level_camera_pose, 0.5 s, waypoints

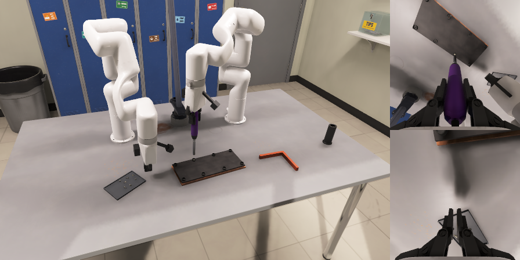R -185 753 897, -8 99 10, 32 12 -94, 7. L 11 566 995, 0 100 0, -52 0 -85, 30. Camera 816, 1 54 84, 100 -2 0
R454688474492599510532512406007 L503641499500600500448500415030

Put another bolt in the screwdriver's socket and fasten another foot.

R433689470457590494517502402008 L503641499500600500448500415000
